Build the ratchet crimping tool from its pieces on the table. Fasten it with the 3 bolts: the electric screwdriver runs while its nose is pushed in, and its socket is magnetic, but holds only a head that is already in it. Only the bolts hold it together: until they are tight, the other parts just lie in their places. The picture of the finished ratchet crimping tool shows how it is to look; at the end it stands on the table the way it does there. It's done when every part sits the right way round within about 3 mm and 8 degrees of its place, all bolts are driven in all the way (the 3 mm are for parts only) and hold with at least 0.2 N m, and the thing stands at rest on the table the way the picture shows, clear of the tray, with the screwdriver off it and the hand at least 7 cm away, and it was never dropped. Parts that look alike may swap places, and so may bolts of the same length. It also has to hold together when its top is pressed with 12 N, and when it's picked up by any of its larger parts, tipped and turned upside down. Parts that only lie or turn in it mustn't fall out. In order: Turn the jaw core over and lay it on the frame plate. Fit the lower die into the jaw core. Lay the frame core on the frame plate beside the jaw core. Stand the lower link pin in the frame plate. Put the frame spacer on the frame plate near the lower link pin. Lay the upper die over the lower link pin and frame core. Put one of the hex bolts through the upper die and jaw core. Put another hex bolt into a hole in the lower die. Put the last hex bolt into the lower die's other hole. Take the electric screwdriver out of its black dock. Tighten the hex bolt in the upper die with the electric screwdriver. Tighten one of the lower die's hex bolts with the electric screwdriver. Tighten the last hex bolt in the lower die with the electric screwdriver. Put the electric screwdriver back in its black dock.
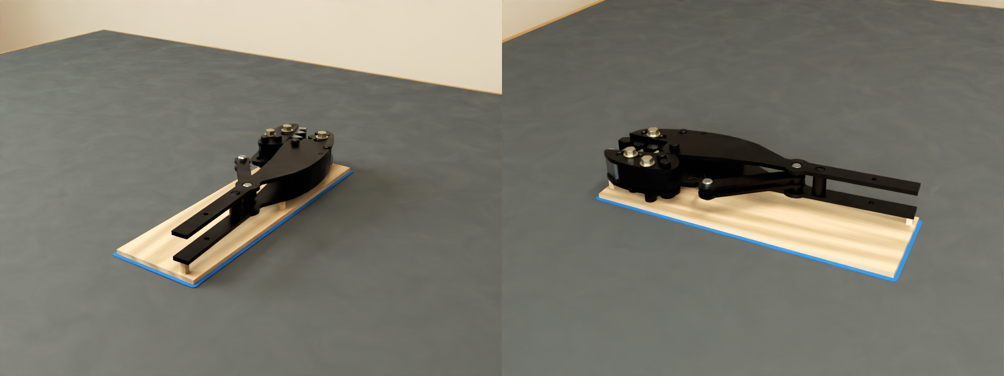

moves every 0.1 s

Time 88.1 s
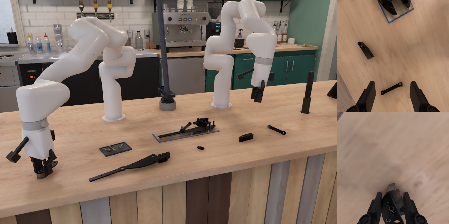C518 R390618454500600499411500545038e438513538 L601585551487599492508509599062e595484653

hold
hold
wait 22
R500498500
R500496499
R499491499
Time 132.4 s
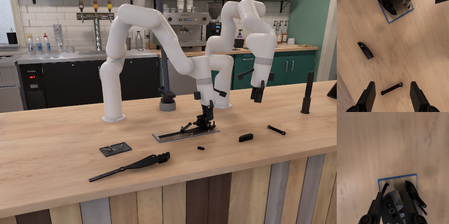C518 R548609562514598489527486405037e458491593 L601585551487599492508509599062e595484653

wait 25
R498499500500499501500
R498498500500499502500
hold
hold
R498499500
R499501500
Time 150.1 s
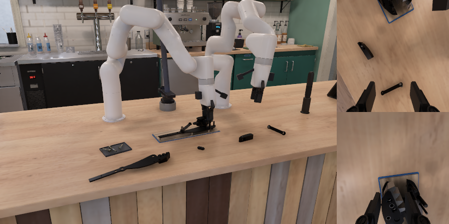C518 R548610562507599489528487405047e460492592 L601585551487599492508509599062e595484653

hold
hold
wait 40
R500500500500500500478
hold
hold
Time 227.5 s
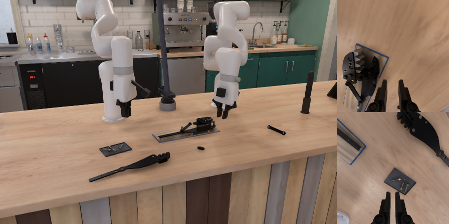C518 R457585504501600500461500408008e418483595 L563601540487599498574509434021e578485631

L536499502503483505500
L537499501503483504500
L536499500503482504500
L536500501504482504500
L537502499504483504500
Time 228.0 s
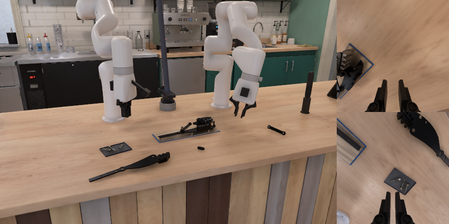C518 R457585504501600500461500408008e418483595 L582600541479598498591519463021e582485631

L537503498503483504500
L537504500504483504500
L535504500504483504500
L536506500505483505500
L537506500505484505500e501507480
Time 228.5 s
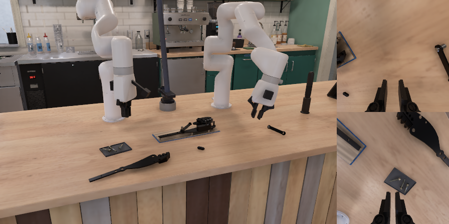C518 R457585504501600500461500408008e418483595 L602602541471596498596528495021e584486625

L539506501505483504500
L536506501505483504500
L536507502506483504500
L534508501506484504500
L529509500505486504500
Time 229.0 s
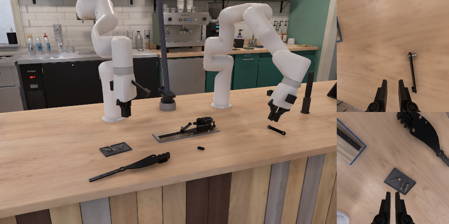C518 R457585504501600500461500408008e418483595 L622606542465594497589535528021e587491613

L524508500504489503500
L516505499503492502500
L508503499
L504501499500498501500
L501501500500499500500
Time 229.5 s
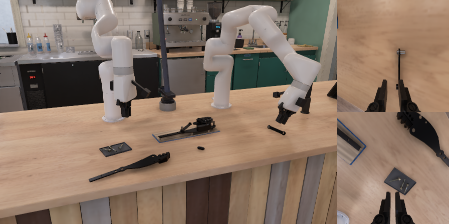C518 R457585504501600500461500408008e418483595 L630609541461592497583537541021e590495608

L500500500
hold
hold
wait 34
L500501500
L500505500
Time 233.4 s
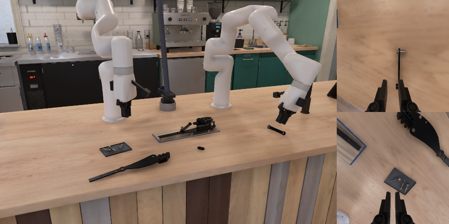C518 R457585504501600500461500408008e418483595 L630609541462592497584536541021e590495608

L500511501
L500516501501500500500
L501518501501500499500
L500517500
L499512500
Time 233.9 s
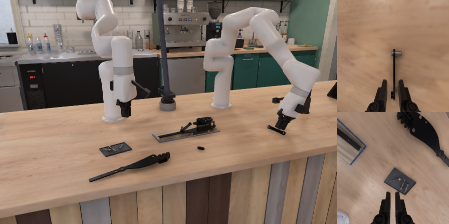C518 R457585504501600500461500408008e418483595 L630617542462593498584535541021e590498603

L499507500
L500504500
hold
hold
L500500500500500500480
hold
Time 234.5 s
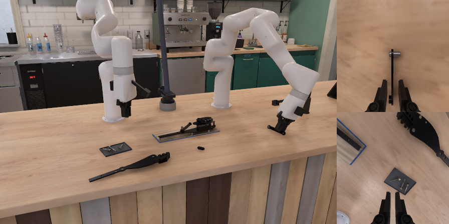C518 R457585504501600500461500408008e418483595 L630619542462593498584535541021e590499602

L500500500
hold
hold
hold
hold
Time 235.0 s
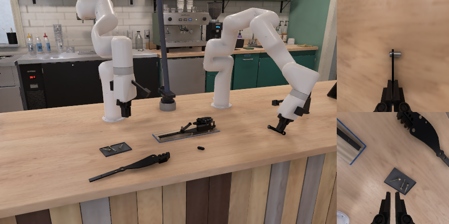C518 R457585504501600500461500408008e418483595 L630619542462593498584535541003e590499602

hold
hold
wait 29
R502499501500501500500 L500499500
R509495503499503499500 L500496499
R519489505499507498522 L500492499
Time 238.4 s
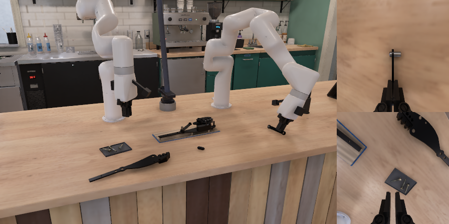C518 R458584505501600500459500409008e417483596 L630618542462593498584535542003e590499603

R530483509500512497500e494501504 L500487500
R537480511500515496500 L499483501
R541481512500517495500 L497479500500501501500
R545481512500518495500 L492476497500502503500
R545483512501517495500 L483476494500505506500
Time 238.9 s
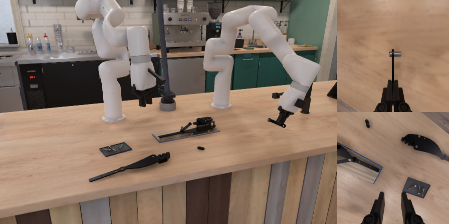C518 R478574511508600498435504424030e416483598 L628608541461592498584537540003e590495608

R545484513501517494500 L472476492501507509500
R545486514501517494500 L464475491500509511500
R546487513501517494500 L459474490499510513500
R547488512502518494500 L454475489499510515500e497502497
R547489511502518494500 L451475488499511516500
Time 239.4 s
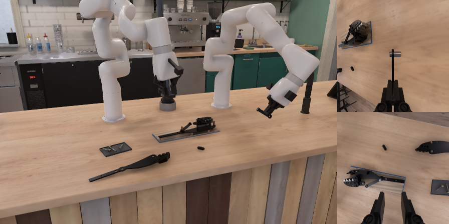C518 R503566518518598496414513450030e421483596 L608595536443582504580554526003e589493610

R545490513502517494500 L452477488498510516500
R542493514503517494500 L454478487497509516500
R545493513503517494500 L452479487497509517500
R544494513503517494500 L451481488497509517500
R542495513503516494500 L453482488496508517500
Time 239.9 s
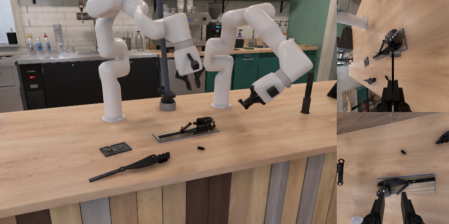C518 R525562525525597494405523478030e429483593 L585584530425565512566574510003e588496606

R538497512503515494500 L453483487495507517500
R535500511503513495500 L453485488495507517500
R528500507503510496500 L457487488496506516500
R518501505502506497500 L463492489496504514500e496510487
R509501502501504498500 L472496491497503511500
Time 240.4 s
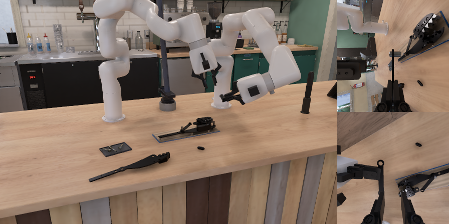C518 R544561531532594493405532504030e436484589 L558575522410540519540592494003e587500600

R504500501 L483498495498501507500
L491500498499500504500
hold
hold
L500500499
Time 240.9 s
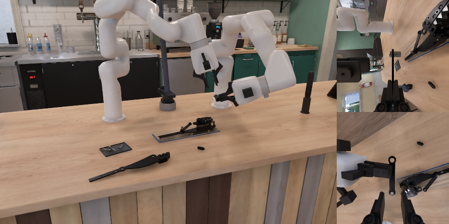C518 R545561531533594493406533506030e437484589 L553575521408534519533594492003e587502598

hold
hold
hold
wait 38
R500501500
R502504499
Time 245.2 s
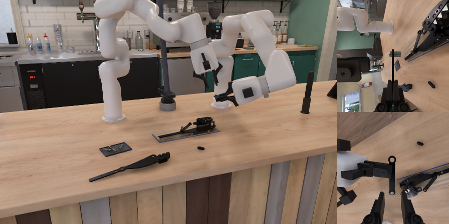C518 R545562531533594493406533506030e436484589 L553575521408534519533594492003e587502598

R503509499499500500500
R505515500
R507517500499499500500
R506519500
R505515499
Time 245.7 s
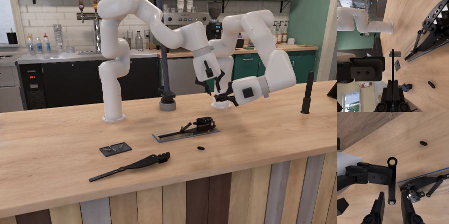C518 R548569531532594492406533504030e440485587 L553575521408534519533594492003e587502598

R505512499
R503510498
R502506499
R500505499
hold
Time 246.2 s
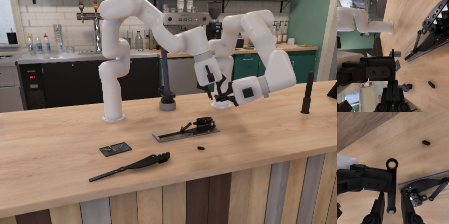C518 R549574530532594492406533504030e443486585 L553575521408534519533594492003e587502598

hold
R500499500500500500470
hold
hold
hold
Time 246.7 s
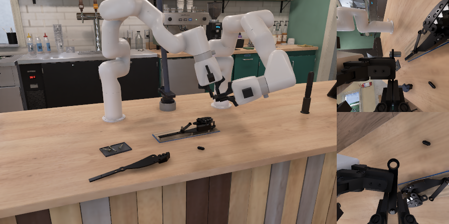C518 R549574530533594492406533504014e443486585 L553575521408534519533594492003e586502598

hold
hold
R500501500500500500500 L501500500500501500500
hold
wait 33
L501499500500500500514
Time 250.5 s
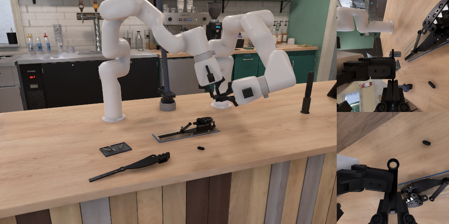C518 R550574530533594492406533505013e443486585 L553575521408534519533594492003e586502598

L501499500500500500510
hold
L500500500500501500500
hold
L502500500
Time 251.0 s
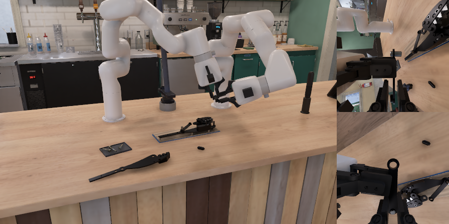C518 R549574530532594492406533505013e443486585 L553574521408534519533594492016e587502598

R500499500 L506498499
L513495497
L519492495
R496502503501502501500 L524491495500500499500
R490505507502505503500 L525491499500500498500
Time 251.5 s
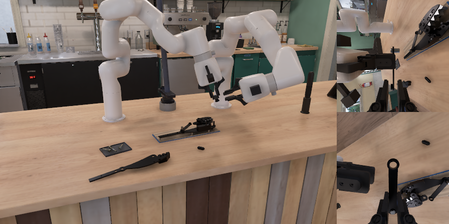C518 R549574531532594492406532506013e443486586 L561571519408535519534594492016e589503597

R482513513504508506500 L527492507499500495500
R474521519505511508500 L531494515497500491500
R469526522505513509500 L532499523497500487500
R468529523505514510500 L534504529497500484500
R467535522505515511500 L536507532496500483500
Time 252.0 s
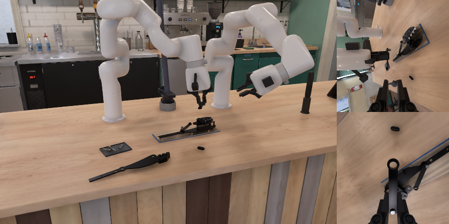C518 R534586541516599495406517529013e439485589 L578570529416552517551585488016e590496606

R470537520504514510500 L535510532496501483500
R475535516503512509500 L532515533497501483500
R479532513503509508500 L529518533497501483500
R488523507502505504500 L526522529497500485500
R493520504501503502500 L524522525497500487500
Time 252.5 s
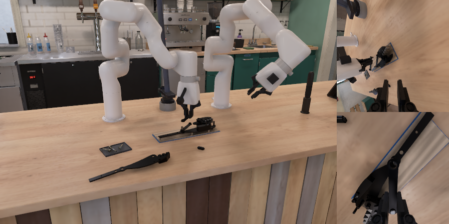C518 R522604548501600499412501547013e442486587 L595579547436575513573566483016e588487623

R498513502 L517518517498500490500
R499507501 L509511510499501494500
R500503501 L503506505500501497500
hold
hold
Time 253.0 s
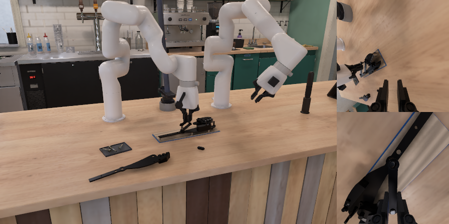C518 R521608549500600499412501548013e444486586 L600585552443581512579558482016e588486627

hold
hold
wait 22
R501501500
R501502500500501500500
R501502500
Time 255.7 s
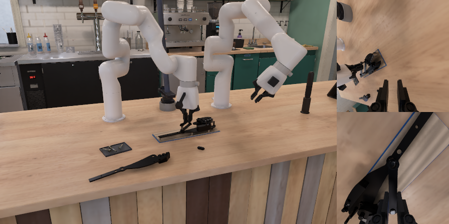C518 R522608549500600499413501549013e445486586 L600585552443582512580558482016e588486627

R501502500
R501504501
R500505501
R500505501
R500505501
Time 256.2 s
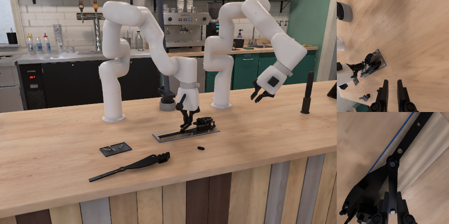C518 R522610549500600499413501549013e446487585 L600585552443582512580558482016e588486627

R500506501
R500506501
R500507500
hold
R500500500500500500500
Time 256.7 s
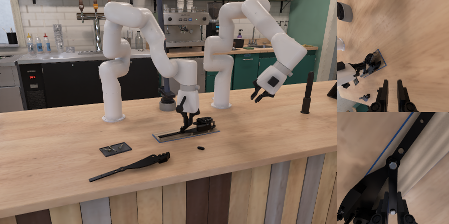C518 R522612549500600499413501549013e447487584 L600585552443582512580558482016e588486627

hold
hold
hold
hold
hold
hold
hold
hold
hold
hold
hold
hold
hold
hold
hold
hold
hold
hold
hold
hold
hold
hold
hold
hold
hold
hold
hold
hold
hold
hold
hold
hold
hold
R500500500500500500514
R500500500500500500508
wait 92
L500500500500500500514
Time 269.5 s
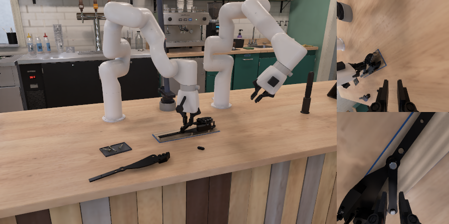C518 R522612549500600499413501549021e447487584 L600585552443582512580558482016e588486627

R500498500 L496500497500501499500
R499496500 L490501493500502497500
R499491500 L480502487499503493500
R498485499 L472504483499504490500
R495480495 L462505479499506488500
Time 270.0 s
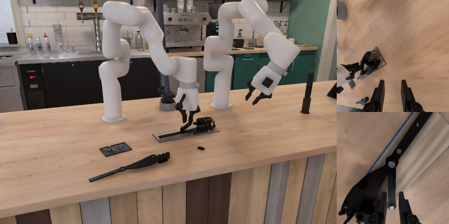C518 R521608549501600499413501549021e445486586 L592586547451586514584550478030e586486627

R487478489 L459508477499507486500
R477478483 L457510476499507486500
R470476477 L458514477500507486500
R465478474 L460516476499507487500
R464479471 L462518476500507487500
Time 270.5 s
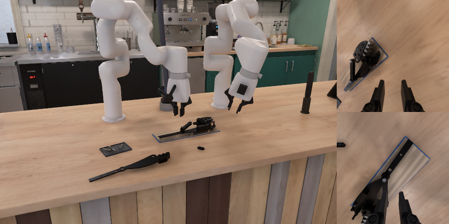C518 R509596539501600499413502549021e432483591 L570592534477595519590528467030e579488619

R461482471 L462520476500507487500
R462485472 L461521479501508487500
R460488474 L463522480501507488500
R458489473 L462523480501506489500
R457490473500500501500 L467522481501505490500
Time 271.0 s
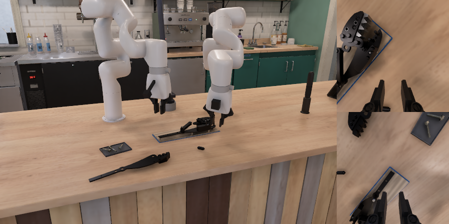C518 R487588523501600499413501549021e422483596 L550604521502597523589509455030e567499603

R455491474 L473522486501505492500e475525480
R455493473 L483520491500504494500
R456495472 L491519495500502497500
R462498476 L497514497
R467499481 L500510499
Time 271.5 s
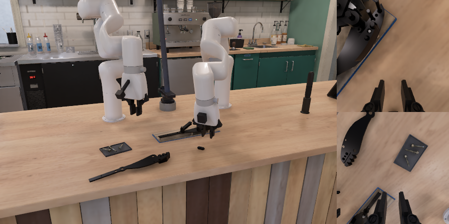C518 R464585509501600499413501549021e419483597 L541614517512596524587501451030e559509595

R476499487
R486499491 L501502500
R495501496
hold
R500500500
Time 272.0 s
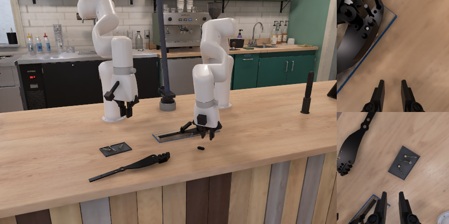C518 R456585505500600499413501549021e419483596 L541616517512596524587501450030e559509595

hold
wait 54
L501498500
L501496500
L501491501
L501486503499499499500
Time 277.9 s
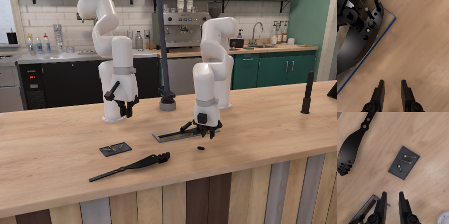C518 R457585505500600499413501549021e419483596 L541614517512596524587501450030e559508596

L501483507497496497500
L501485515496492495500
L503487521494489494500
L505487523492487493500
L507489522492486492500
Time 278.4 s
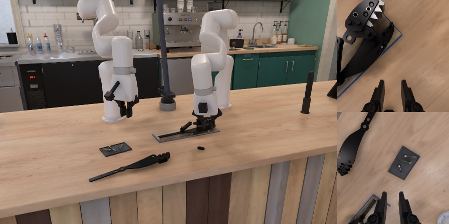C518 R457585505500600499413501549021e419483596 L543606525517597517593489466030e560499607

L505491522492487492500
L505493520491487492500
L505493518490486493500
L504495516490486493500
L504496514490487493500
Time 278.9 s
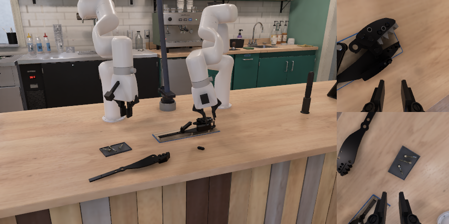C518 R457585505500600499413501549021e419483596 L546602535527596507596474492030e562491619

L502496512490487494500
L502496508490486494500
L500497504489487495500
L498498501489487495500
L499498496488486495500
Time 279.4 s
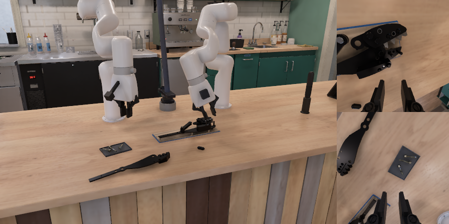C518 R457585505500600499413501549021e419483596 L546600539538592495590464526030e563489624

L496500494488488495500
L494501491488488496500
L492502487488487496500
L491502482487487496500
L491504480487488497500
